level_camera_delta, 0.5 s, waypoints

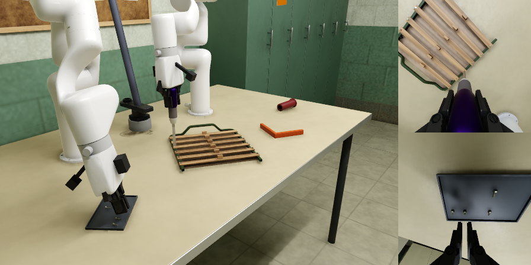R -207 458 690, 26 96 -5, 7 3 100, 8. L -101 310 1103, 7 100 -5, -54 0 -84, 36. Camera 512, -1 37 93, 100 2 0

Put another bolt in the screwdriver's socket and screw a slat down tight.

R500500500500500500501 L501505501499500500464
